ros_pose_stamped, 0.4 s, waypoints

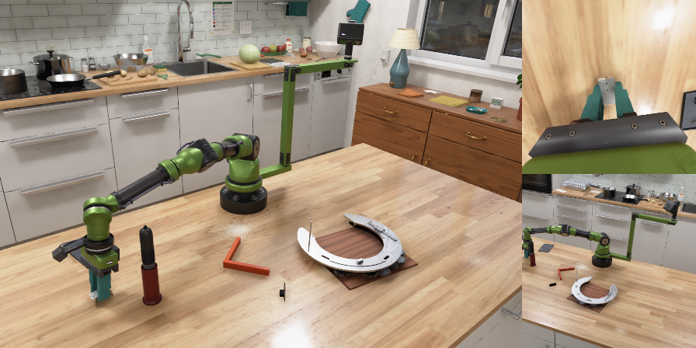R 204 -582 24, 2 -11 -99, -99 -17 0, 24. Camera 1101 -796 747, -71 56 -42, 61 79 3
pose: {position: {x: 0.2041, y: -0.5820, z: 0.0243}, orientation: {x: 0.763, y: -0.645, z: 0.040, w: 0.035}}
gripper: {position: 0.0239}

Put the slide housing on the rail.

pose: {position: {x: 0.2040, y: -0.5561, z: 0.1593}, orientation: {x: 0.787, y: -0.615, z: 0.040, w: 0.035}}
gripper: {position: 0.0001}
